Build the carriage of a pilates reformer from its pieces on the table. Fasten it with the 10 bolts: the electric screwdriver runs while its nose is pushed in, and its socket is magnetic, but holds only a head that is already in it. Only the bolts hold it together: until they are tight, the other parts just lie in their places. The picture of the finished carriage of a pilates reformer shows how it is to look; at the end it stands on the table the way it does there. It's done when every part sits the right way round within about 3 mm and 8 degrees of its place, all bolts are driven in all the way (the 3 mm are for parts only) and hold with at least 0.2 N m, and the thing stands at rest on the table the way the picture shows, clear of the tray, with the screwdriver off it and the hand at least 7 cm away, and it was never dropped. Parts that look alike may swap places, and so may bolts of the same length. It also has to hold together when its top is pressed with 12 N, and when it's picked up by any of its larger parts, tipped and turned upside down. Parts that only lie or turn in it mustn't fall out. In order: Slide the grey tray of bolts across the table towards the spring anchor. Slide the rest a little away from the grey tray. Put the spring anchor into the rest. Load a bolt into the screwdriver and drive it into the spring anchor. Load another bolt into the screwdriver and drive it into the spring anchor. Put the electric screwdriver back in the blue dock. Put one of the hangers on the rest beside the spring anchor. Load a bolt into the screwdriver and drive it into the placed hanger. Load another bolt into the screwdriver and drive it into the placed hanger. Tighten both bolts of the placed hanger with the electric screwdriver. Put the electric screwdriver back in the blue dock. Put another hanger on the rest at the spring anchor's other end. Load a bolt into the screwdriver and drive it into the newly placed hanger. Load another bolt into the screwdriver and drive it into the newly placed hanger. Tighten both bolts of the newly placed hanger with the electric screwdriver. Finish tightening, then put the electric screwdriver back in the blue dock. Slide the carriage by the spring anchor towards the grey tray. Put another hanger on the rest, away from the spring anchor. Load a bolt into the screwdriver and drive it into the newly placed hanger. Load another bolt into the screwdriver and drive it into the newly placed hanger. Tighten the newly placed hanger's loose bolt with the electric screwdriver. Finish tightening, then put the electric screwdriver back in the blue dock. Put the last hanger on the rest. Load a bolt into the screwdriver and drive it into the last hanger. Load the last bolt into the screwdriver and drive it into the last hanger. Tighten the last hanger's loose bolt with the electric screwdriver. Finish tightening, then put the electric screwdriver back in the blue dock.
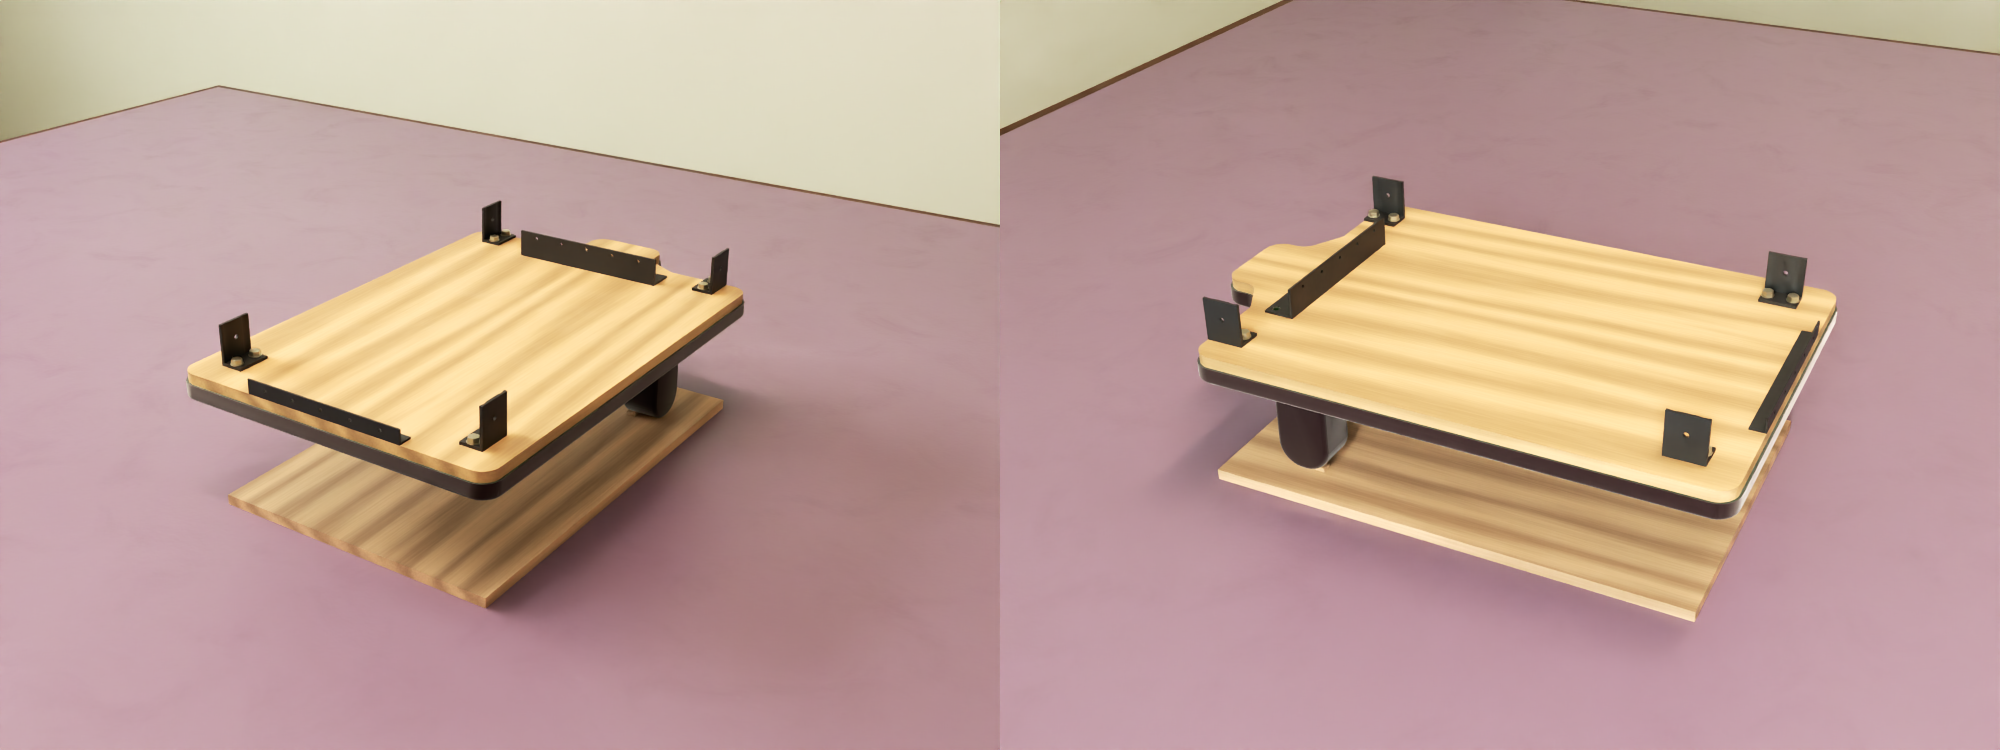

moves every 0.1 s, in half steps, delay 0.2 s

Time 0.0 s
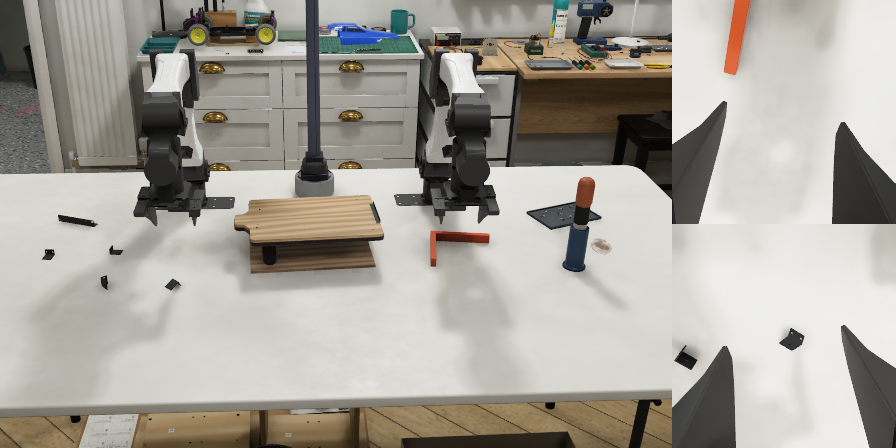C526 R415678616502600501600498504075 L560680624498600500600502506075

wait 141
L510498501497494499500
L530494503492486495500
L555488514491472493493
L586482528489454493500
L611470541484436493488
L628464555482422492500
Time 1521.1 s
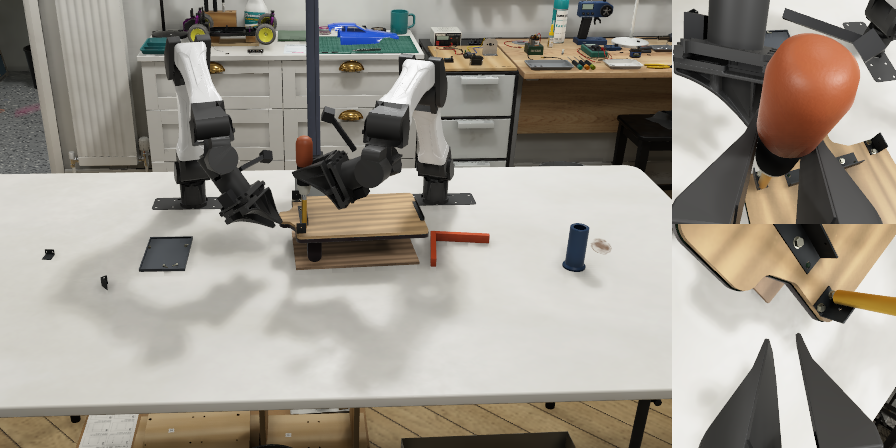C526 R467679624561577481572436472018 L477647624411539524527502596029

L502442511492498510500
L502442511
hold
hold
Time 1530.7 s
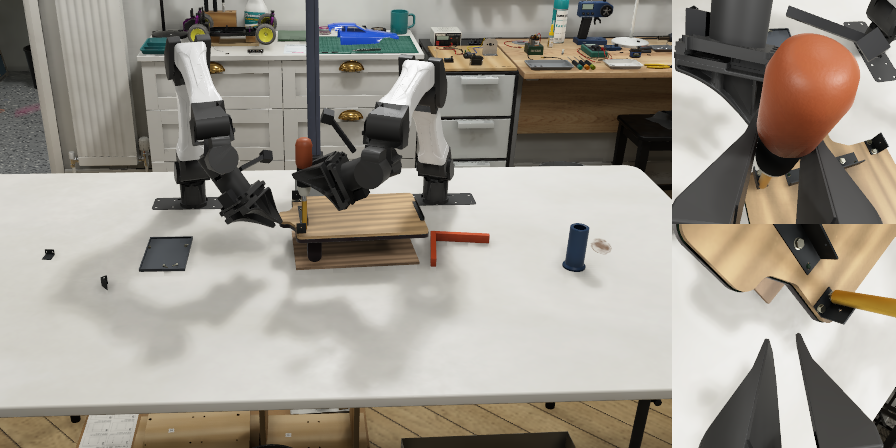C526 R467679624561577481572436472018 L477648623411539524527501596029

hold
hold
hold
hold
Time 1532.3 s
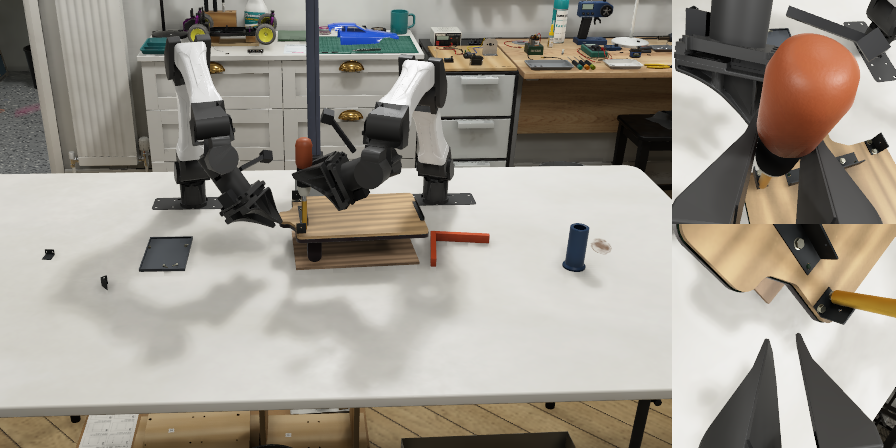C526 R467679624561577481572436472018 L477647623411539525527501596029

L501428513
hold
L501428513494502517500
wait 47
L501454509497502514500
L499488498502502508500
L497510495504500502500
L496520493506500499500
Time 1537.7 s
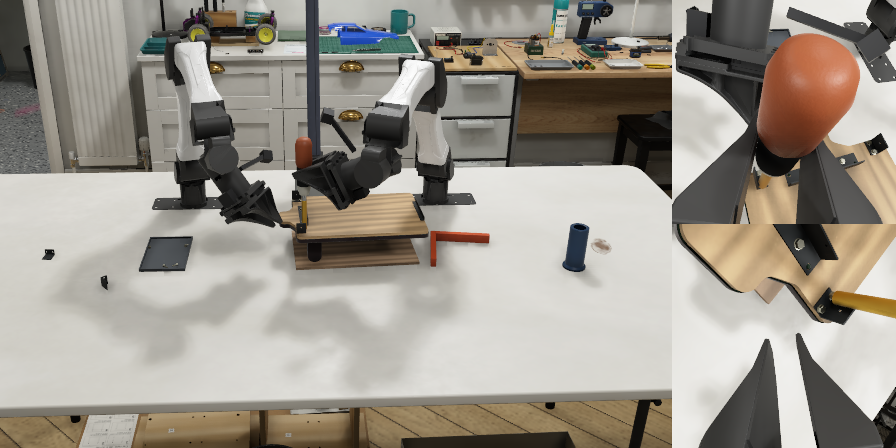C526 R467679624561577481572436473018 L477647623411539524527501596029

L498538492508500493500
L498560489510498485500
L502582487510498478500
L503602486513496471500
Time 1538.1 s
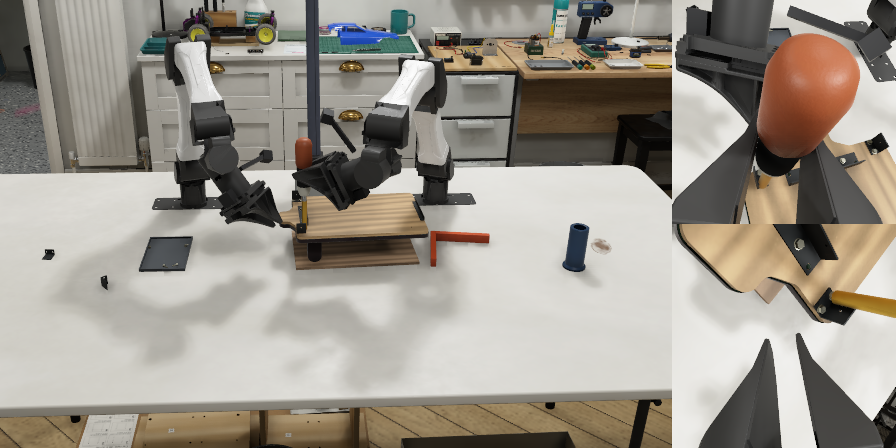C526 R467679624561577481572436473018 L477648623412540524527501596029

L503584489511496475500
L501542495503498486500
L501502502498500497500
L500464507495502508500
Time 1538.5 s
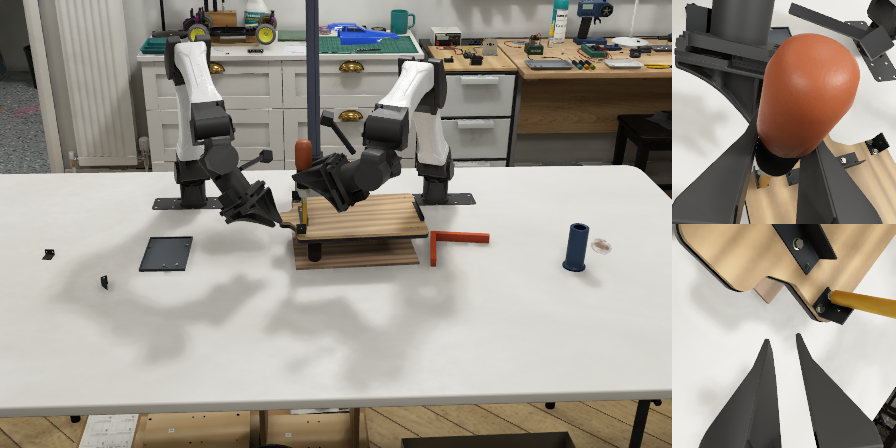C526 R467679624561577481572436473018 L477649623412540525527500596029

L502448511491502512500
L503442512489502513500
L503442512
hold
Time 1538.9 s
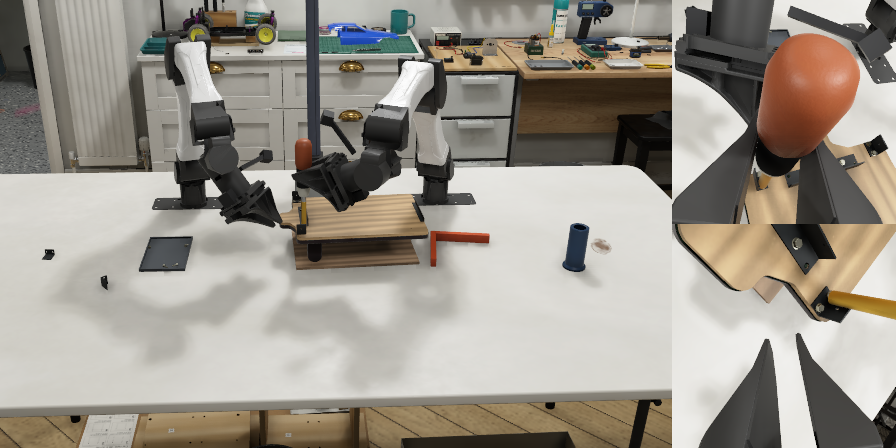C526 R467679624561577481572436473018 L477648623411539525527500596029

hold
hold
hold
hold
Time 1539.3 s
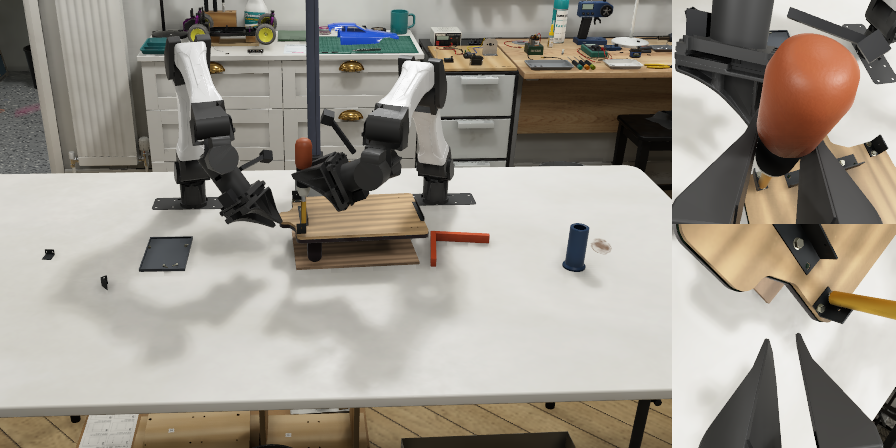C526 R467679624561577481572436473018 L477647623411538525527500596029

hold
hold
hold
hold
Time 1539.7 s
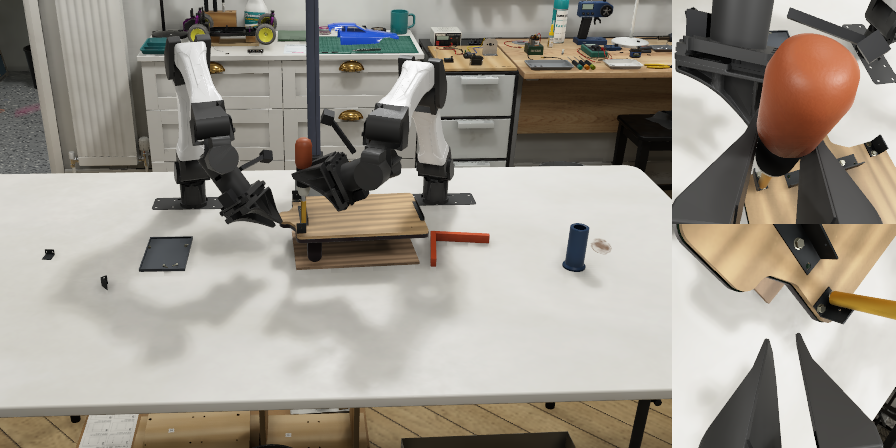C526 R467679624561577481572436473018 L477647623411538525527500596029

hold
hold
hold
hold
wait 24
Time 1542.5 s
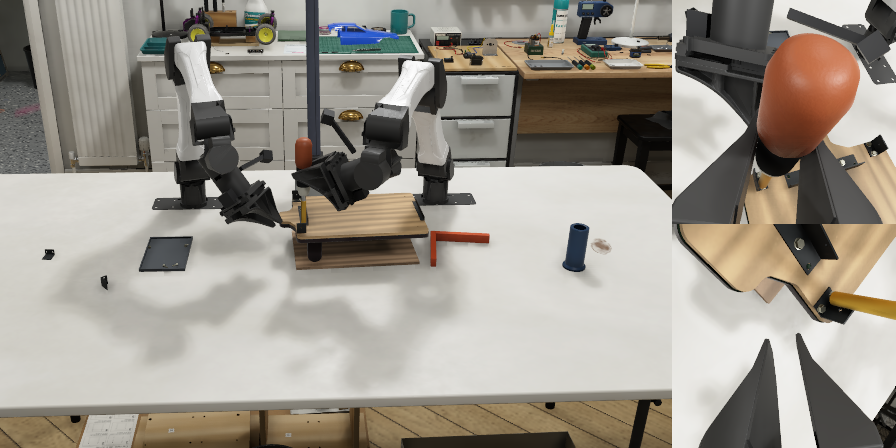C526 R467679624561577481572436473018 L477647623411538525527501596029

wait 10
L502444511
L503440512489502513500
L501436513
L502434515488502514500
L502430515
L503428517
L503428517486502515500
hold
hold
hold
L502434515
hold
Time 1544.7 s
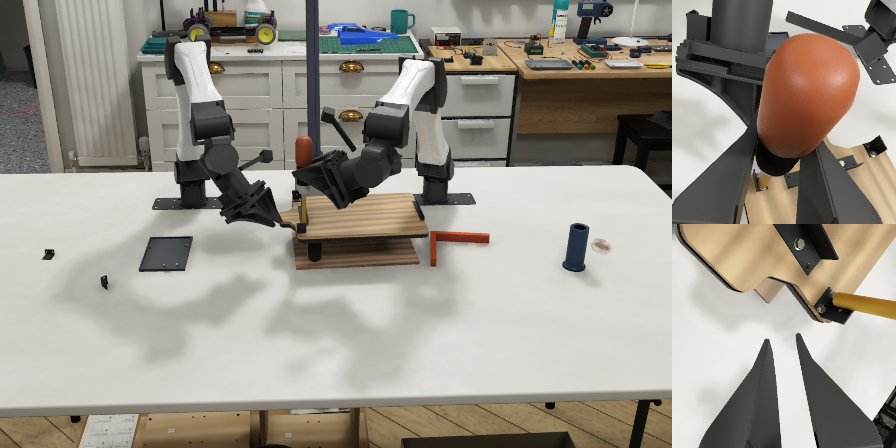C526 R467679624561577481572436473018 L477646624411538525527501596029

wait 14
R499492494501504497500 L501440513489502513500
R498492489515508494500 L502444511490500511500
R498486485531516486500
R499478479546522480500
R495470473561532473500 L501442513
R493464472574536468500 L501440513
R493456472582540465500
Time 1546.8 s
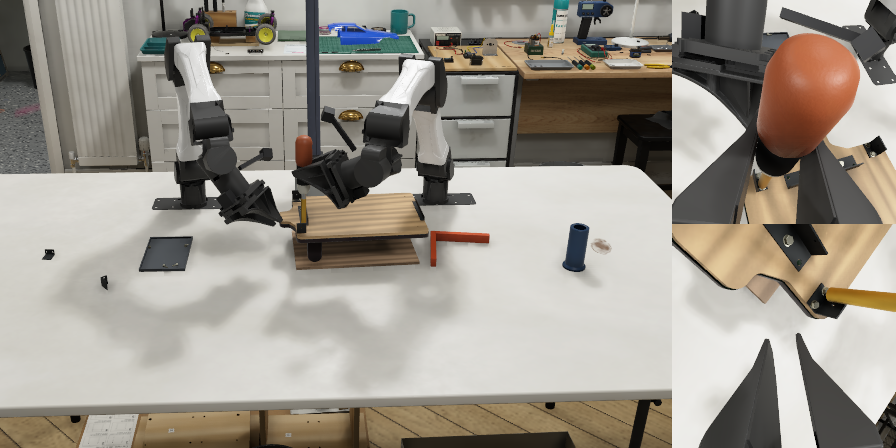C526 R466677621563576484567436463018 L477646624411538525527501596029

R491450468587542462500 L503442512489500509500
R487448466590542460500 L502444511
R484446465592542459500 L502446511491498508500
R480448463589542461500
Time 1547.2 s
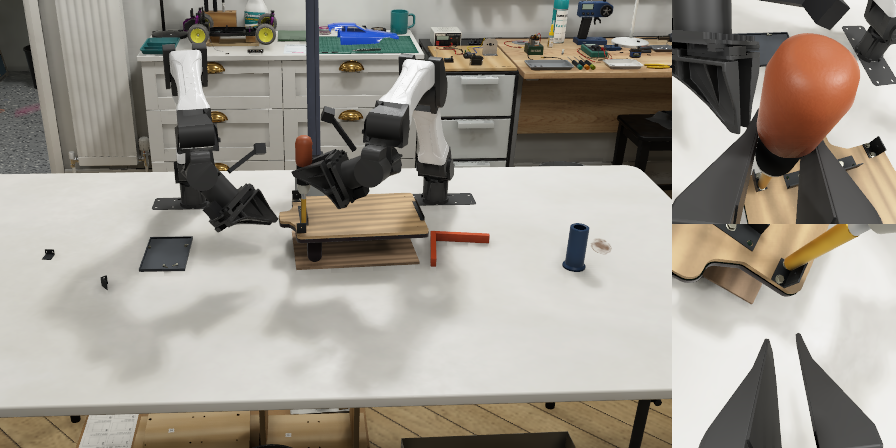C526 R464674616570571493553442438018 L477646624411538525527501596029

R479450461584540464500 L502444511
R482456466572534469500 L502444511489500509500
R488464472559526474500
R493474481
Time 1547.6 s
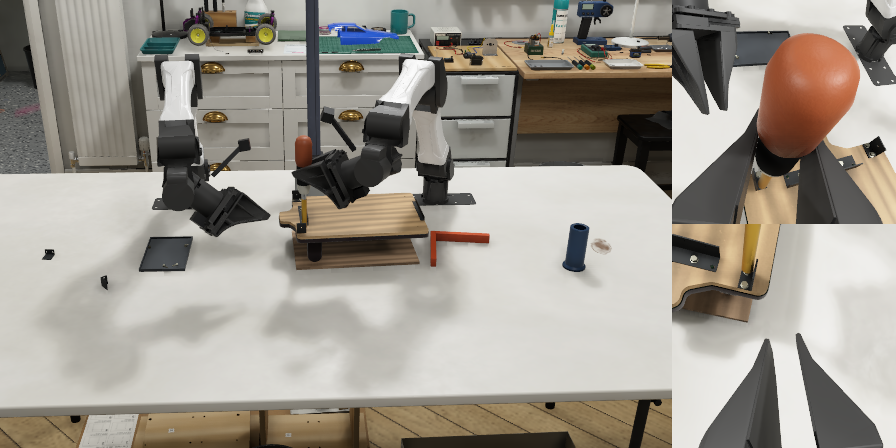C526 R461668610580560502531462413018 L477646623411539524526500597029

hold
R498490492520508490500
hold
hold
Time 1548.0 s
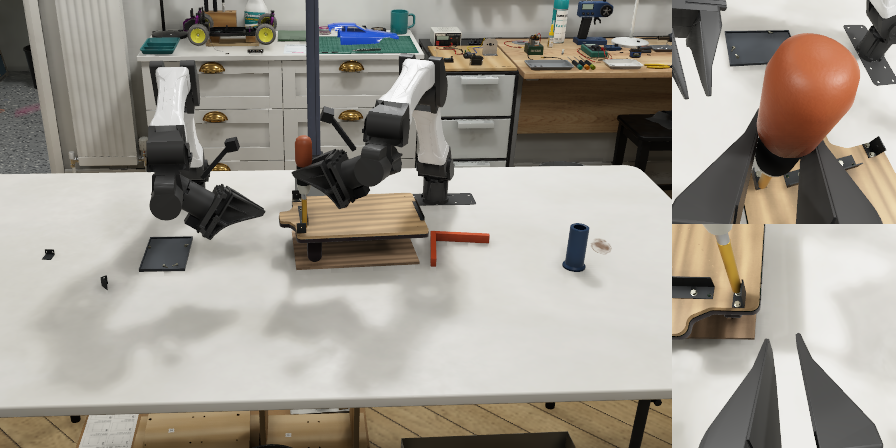C526 R459664607585552506520478404018 L477646623411539524526500597029

hold
hold
hold
R496500493509504495500
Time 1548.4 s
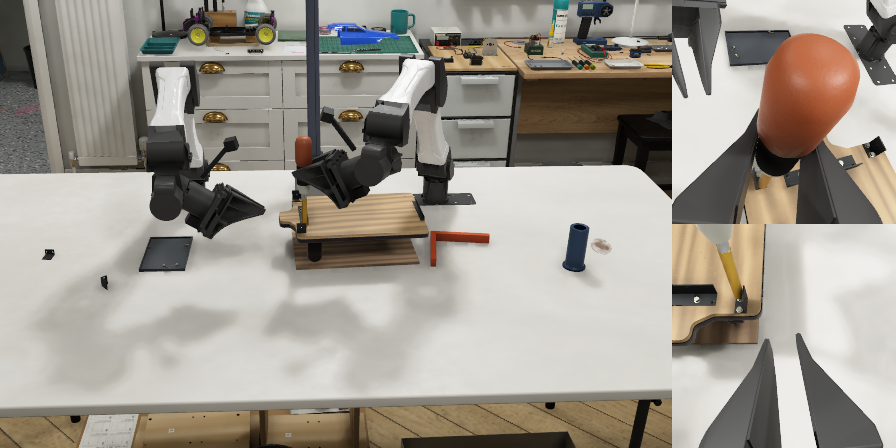C526 R459663607586551506519480404018 L477646623411539524526500597029

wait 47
R502500503498498501500 L502452511490502511500
R511498519482492506500 L500460507491502512500
R518506531466484513500 L500462507491504512500
R522516545452476521500
R524522553435468527500
R526526552423462532500 L498460508
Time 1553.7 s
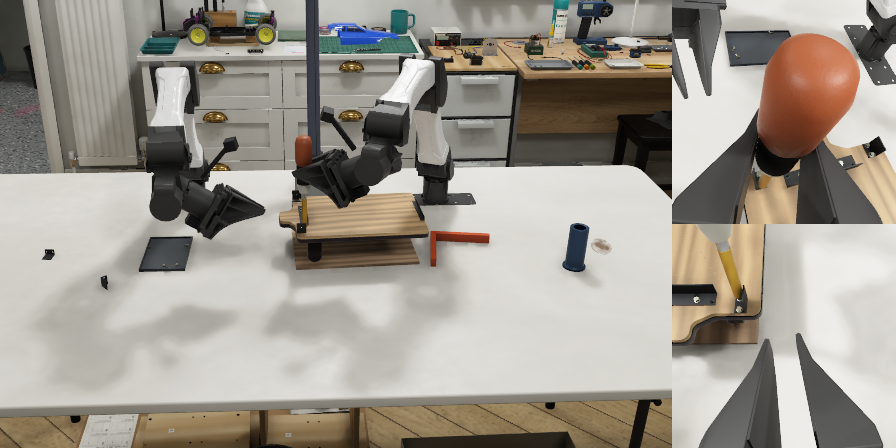C526 R460664608585552506520478404018 L477646623411539524526500597029

R520534546415458534500
R515542540409458535500
R510546533408458536500
R504546526406458537500
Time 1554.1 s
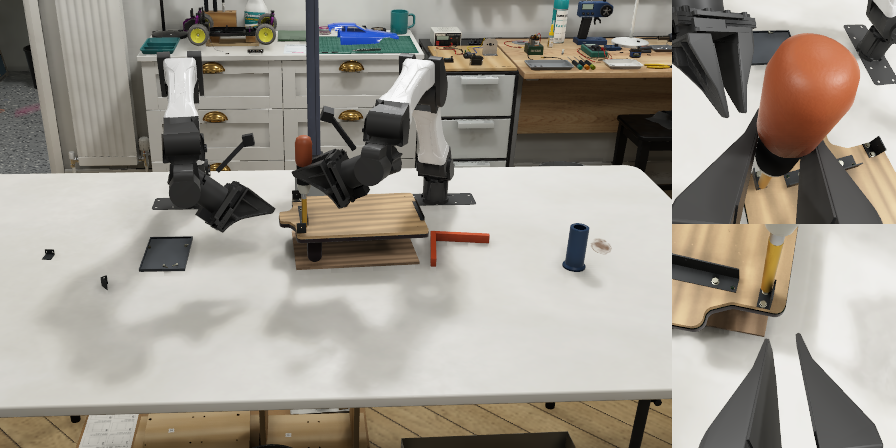C526 R465667616578562505537460416018 L477646623411539524526500596029

R500540516409460535500
R497534507413464533500
R495526499424470529500
R494518494437476523500
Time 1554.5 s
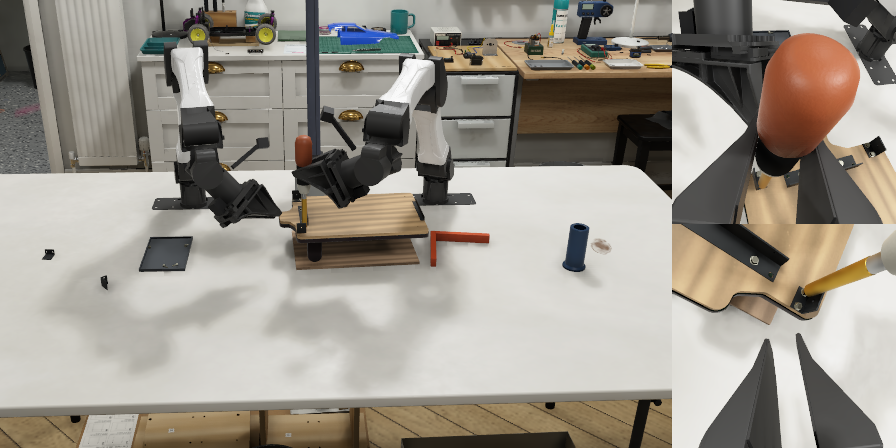C526 R467675624568573494560440447018 L477646623411539524526500596029

R493510488
R495504487467490510500
hold
hold
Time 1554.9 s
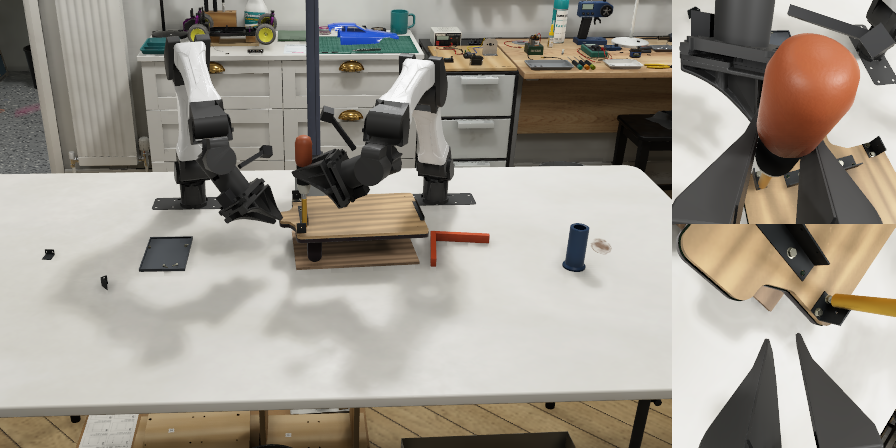C526 R467678625562577483570436469018 L477646623411539524526500596029

hold
hold
hold
hold
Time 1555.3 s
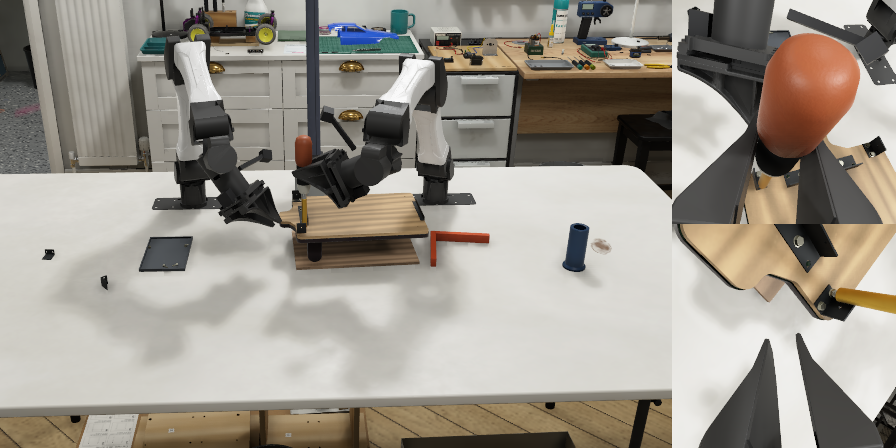C526 R466679624561577481571436472018 L477646623411539524526500596029

hold
hold
hold
hold
hold
hold
hold
hold
hold
hold
hold
hold
hold
L500460507
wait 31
L498470504495504512500
L495484499499502510500
L493492497503502510500
L495496496
L494500494504502507500
L496508493505502504500
L495516491505502501500
L498522492506500499500
L498534492505500492500
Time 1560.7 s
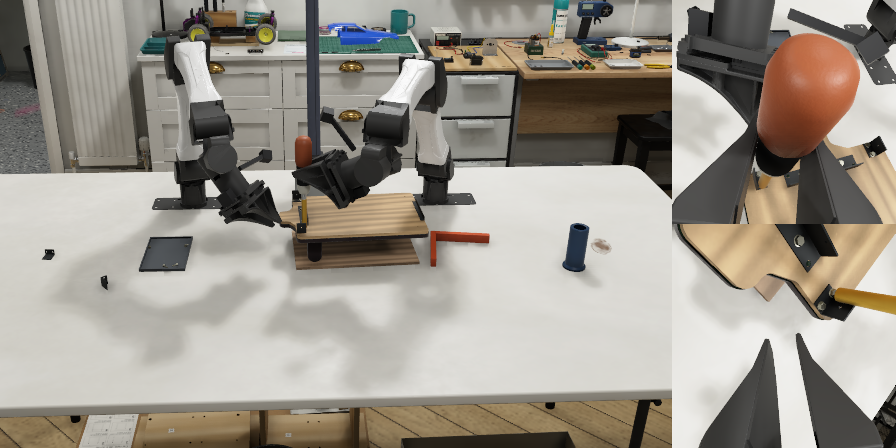C526 R466679624561577481572436472018 L477647623411539524526499597029

L501556490508498486500
L503578489508498479500
L505600488510496471500
L504582491508498474500
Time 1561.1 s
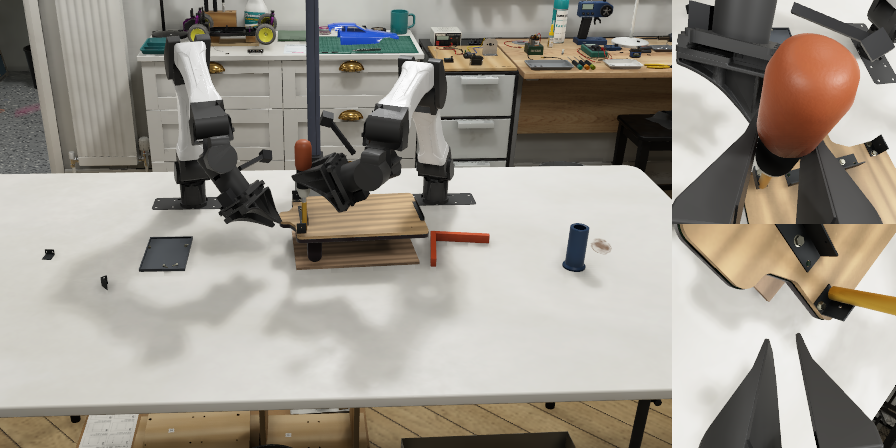C526 R466679624561577481572436472018 L477649623412540525526498597029

L501540497502498485500
L501498502496500498500
L502460508493502509500
L503442512489502513500
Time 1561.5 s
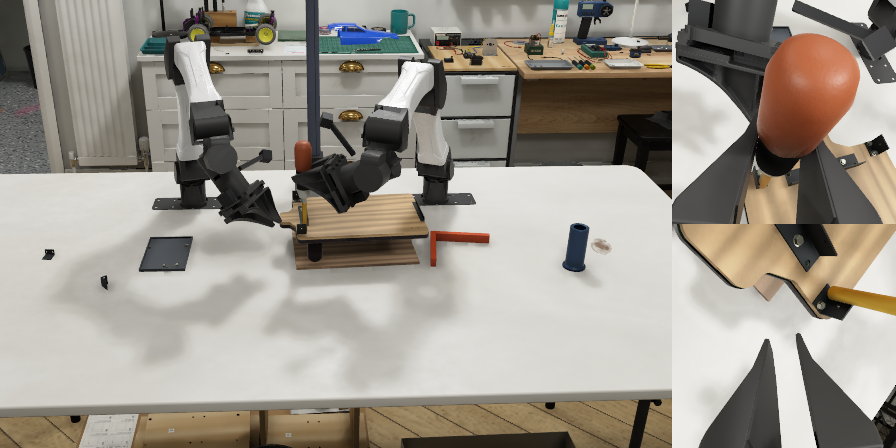C526 R466679624561577481572436472018 L477650622412540525526497597029

L501436513488502514500
L501436513
L501438513
hold
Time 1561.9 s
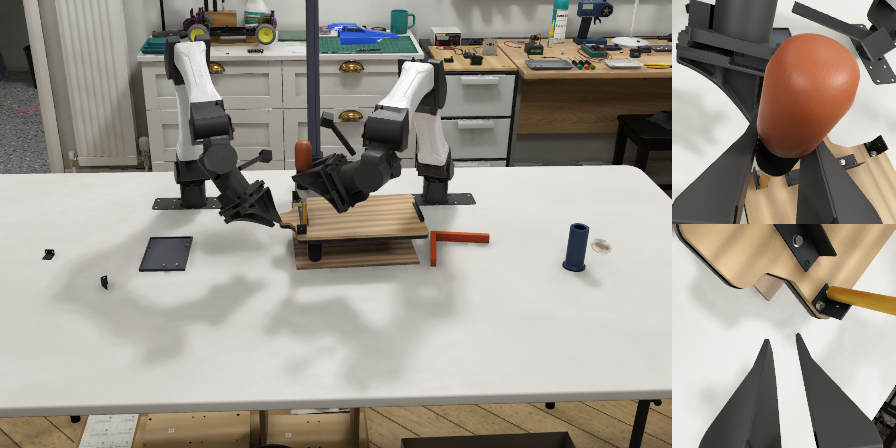C526 R466679624561577481572436472018 L477648623411539525526498597029

hold
hold
hold
hold
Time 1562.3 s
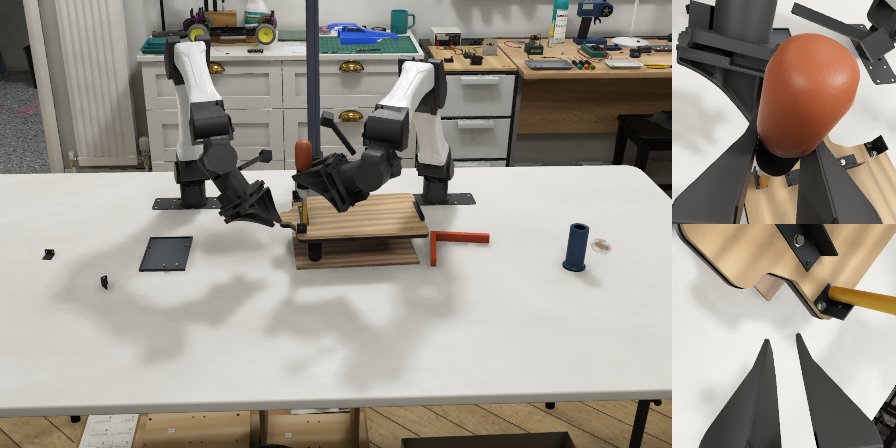C526 R466679624561577481572436472018 L477648623411539525526498597029

hold
hold
hold
hold
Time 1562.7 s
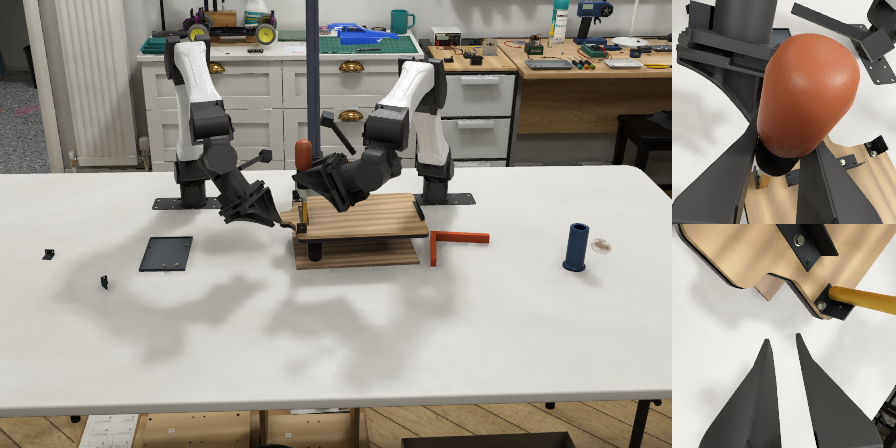C526 R466679624561577481572436472018 L477648623411539525526498597029

hold
hold
hold
hold
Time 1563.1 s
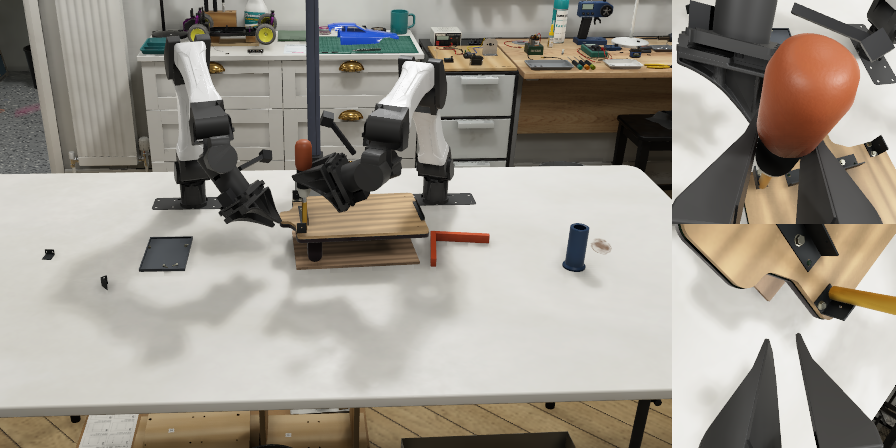C526 R466679624561577481572436472018 L477648623411539525526498597029

hold
hold
hold
hold
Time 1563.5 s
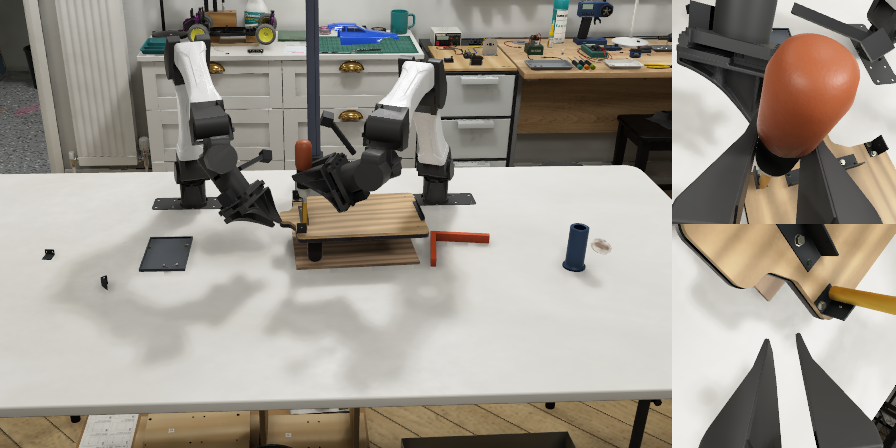C526 R466679624561577481572436472018 L477648623411539525526498597029

hold
hold
hold
hold
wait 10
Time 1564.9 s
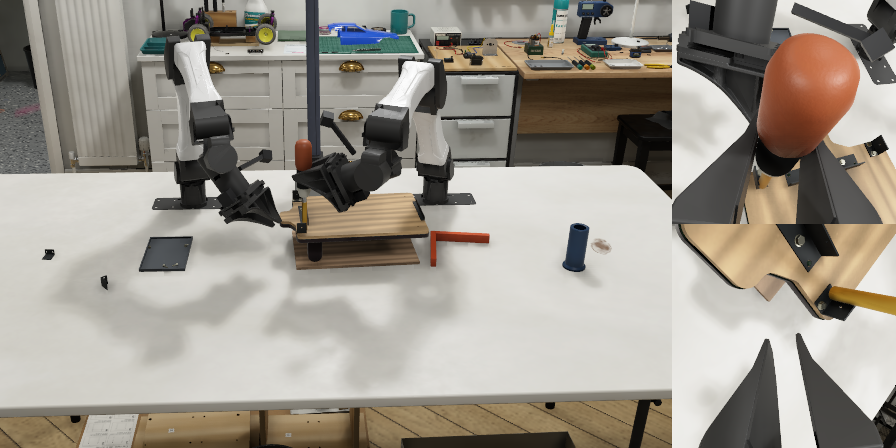C526 R466679624561577481572436472018 L477648623411539525526498597029

hold
hold
hold
hold
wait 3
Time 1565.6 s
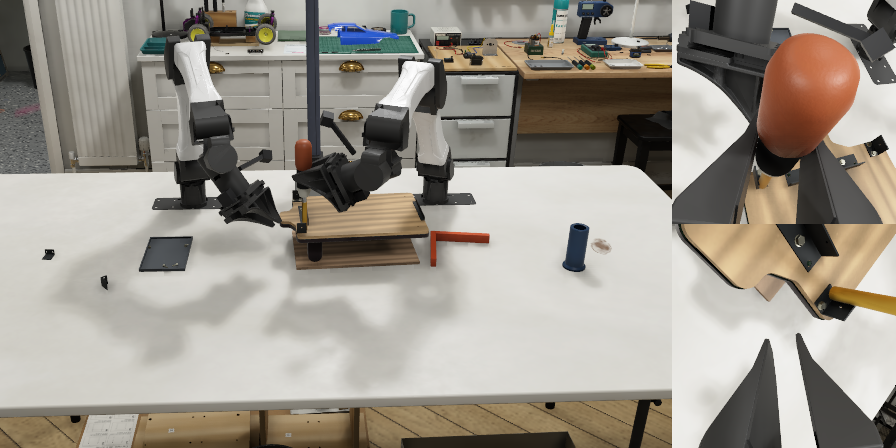C526 R466679624561577481572436472018 L477648623411539525526498597029

hold
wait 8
L500448512
L498498501498500501500
L499558491508498486500
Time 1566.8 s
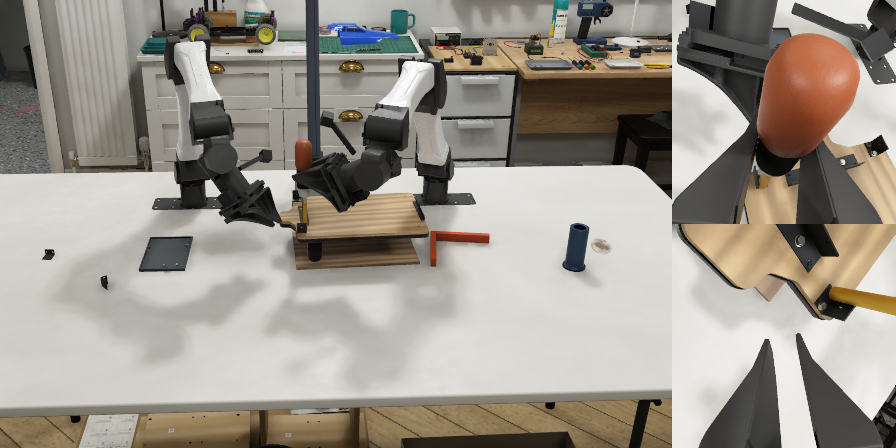C526 R466679624561577481572436472018 L477648623411539525526498597029

L499586487511498479500
L501600486512498474500
L502602487514498473500
hold
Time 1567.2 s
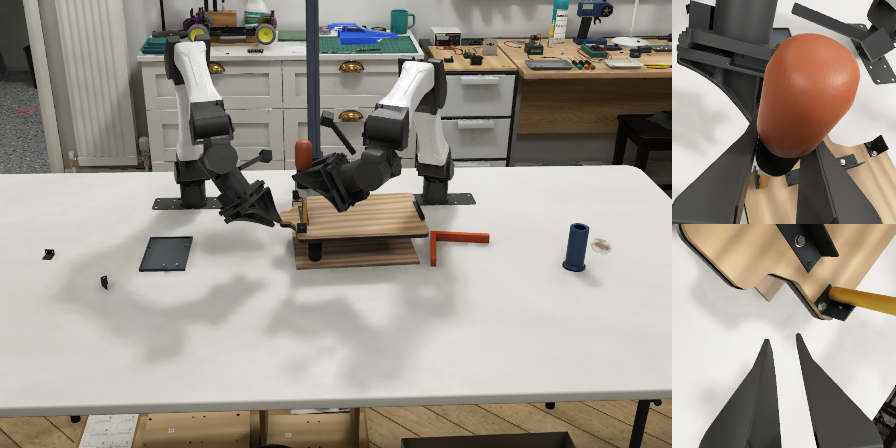C526 R466679624561577481572436472018 L477649623412540525526497597029

hold
L503590489
hold
L503580493510498478500
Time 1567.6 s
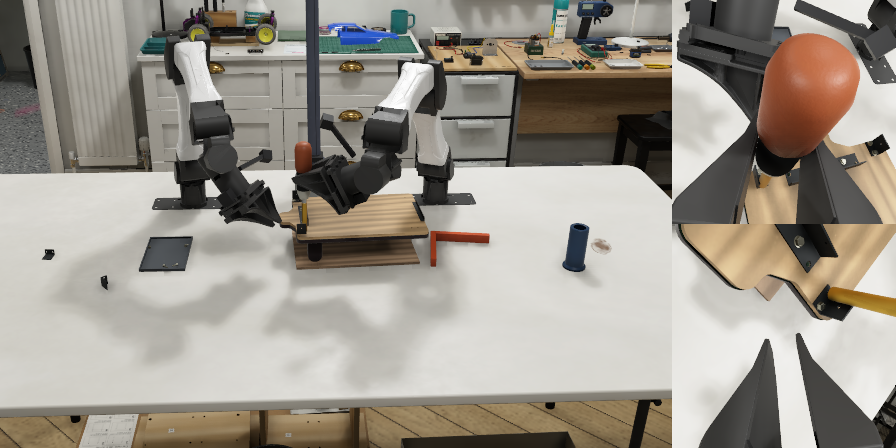C526 R466679624561577481572436472018 L477651622412540525526496597029

L504514502500500493500
L505442516490502511500
L504424519488502514500
L503424521485502514500
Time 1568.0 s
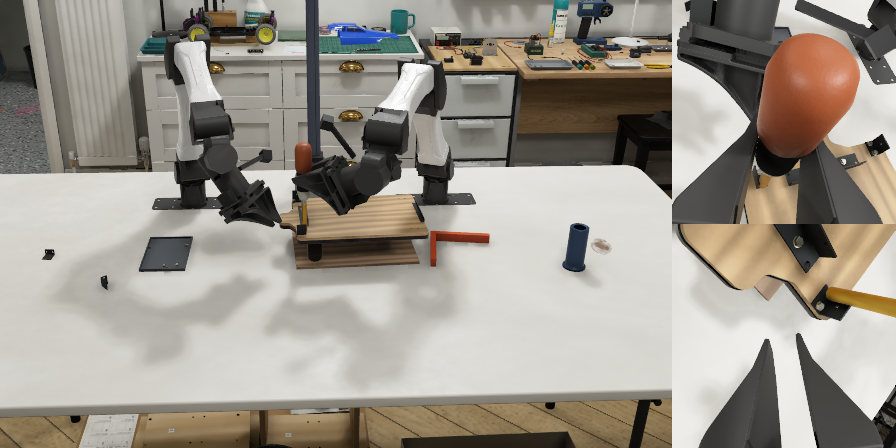C526 R466679624561577481572436472018 L477650622412539525526496596029

hold
hold
hold
hold
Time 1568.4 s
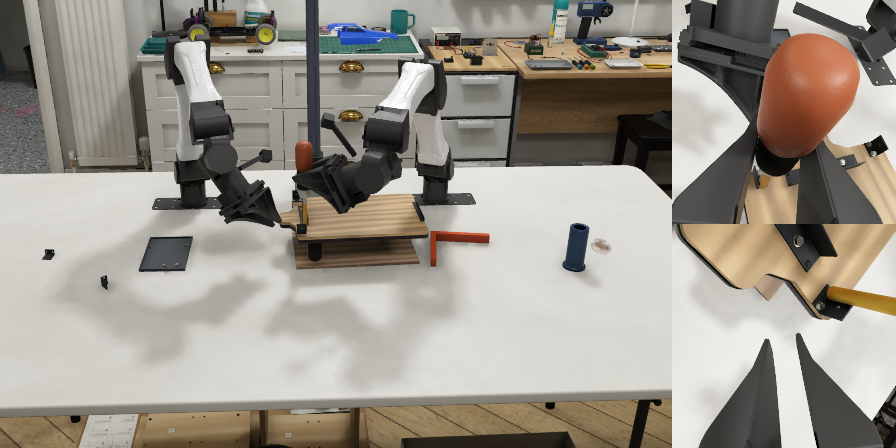C526 R466679624561577481572436472018 L477648623411538525526497596029

hold
hold
hold
hold
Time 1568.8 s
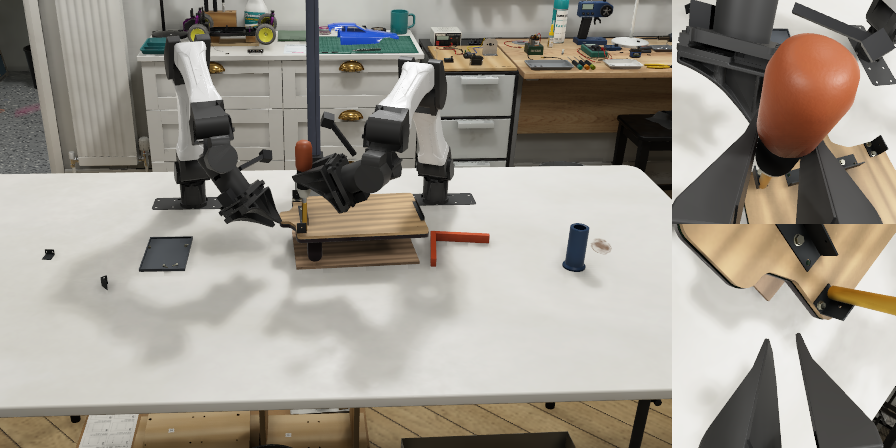C526 R466679624561577481572436472018 L477648623411538525526497596029

hold
hold
hold
hold
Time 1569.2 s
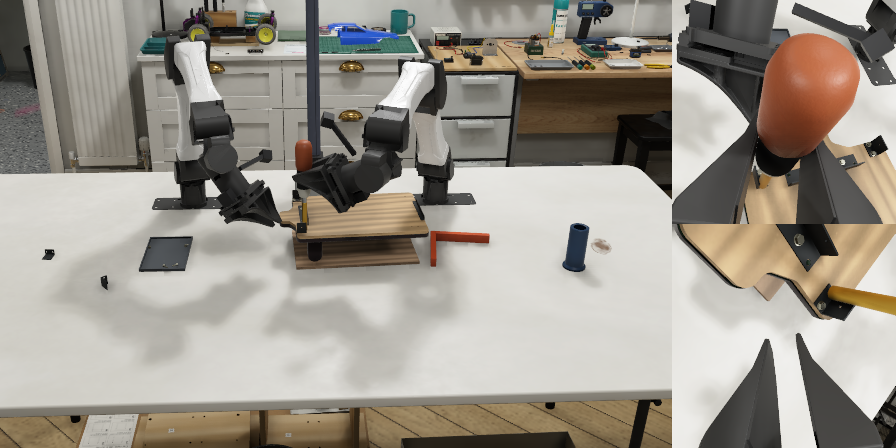C526 R466679624561577481572436472018 L477648623411538525526497596029

hold
hold
L502444515488502512500
L501496506497500499500
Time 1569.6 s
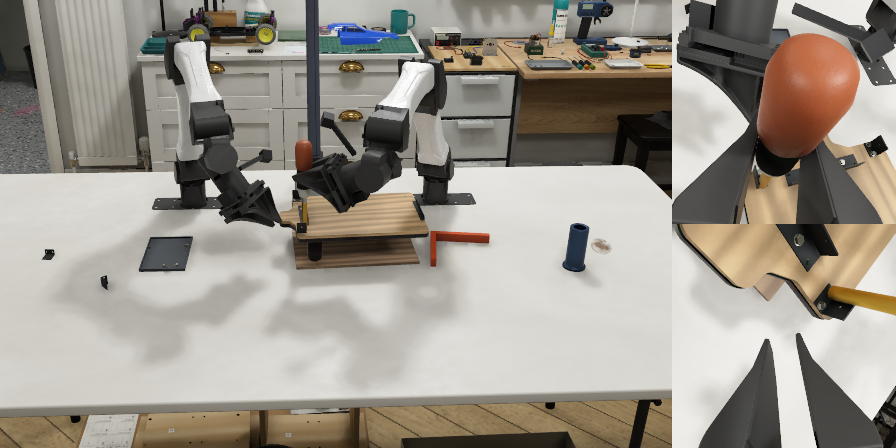C526 R466679624561577481572436472018 L477648623411539525526497596029

L501556497505498485500
L503586493510498478500
L504602491511498472500
L504602491513498471500
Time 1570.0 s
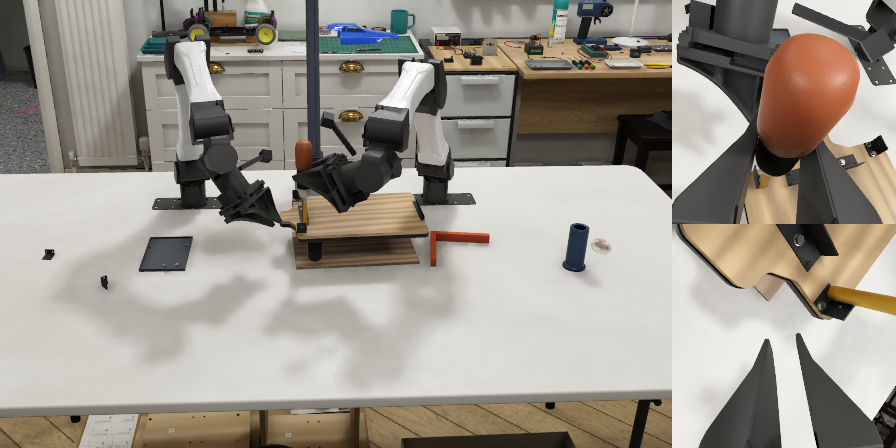C526 R466679624561577481572436472018 L477648623411539525526497596029

L503592493511498472500
L504522502501500490500
L504450511490502511500
L504430514486502515500
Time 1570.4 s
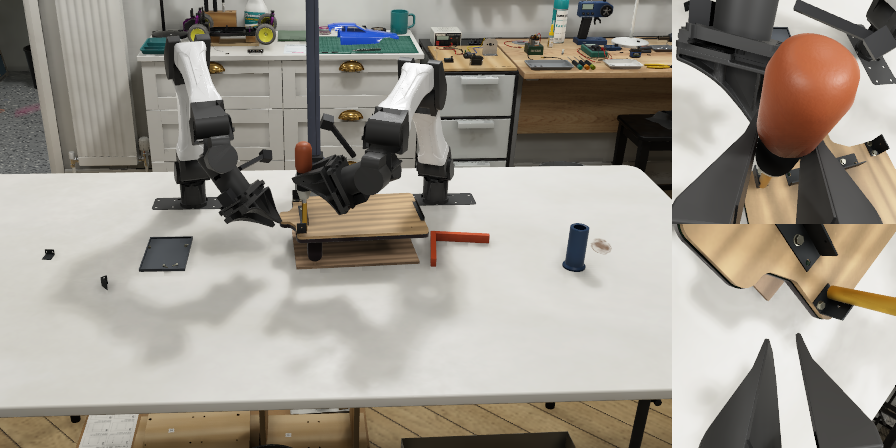C526 R466679624561577481572436472018 L477650622412540525526496596029

L502430515
L502436515
hold
hold
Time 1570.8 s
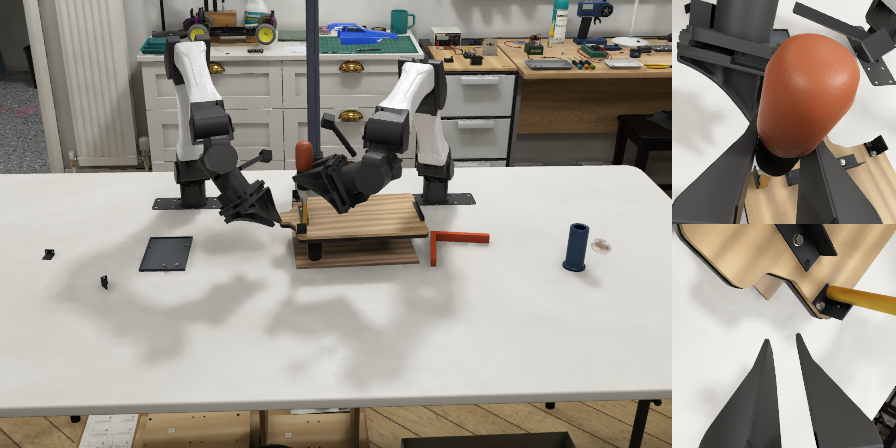C526 R466679624561577481572436472018 L477648623411538525526497596029

hold
hold
hold
hold
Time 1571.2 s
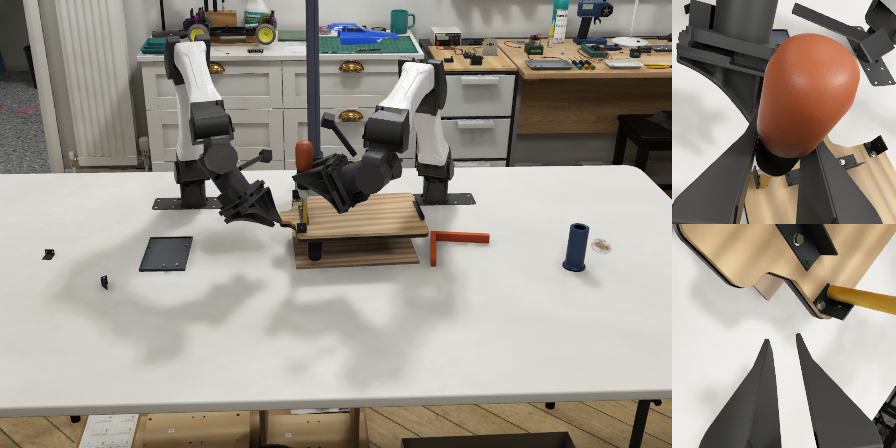C526 R466679624561577481572436472018 L477648623411538525526497596029

hold
hold
hold
hold
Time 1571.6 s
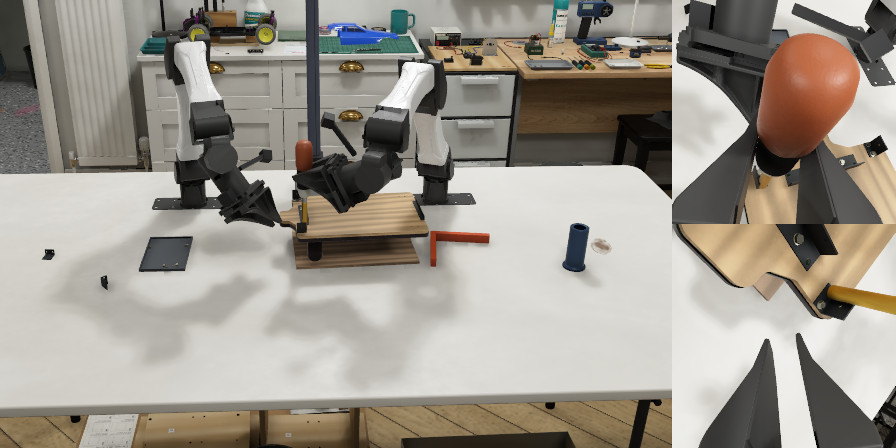C526 R466679624561577481572436472018 L477648623411538525526497596029

hold
hold
hold
L503444512
L500490504494500501500
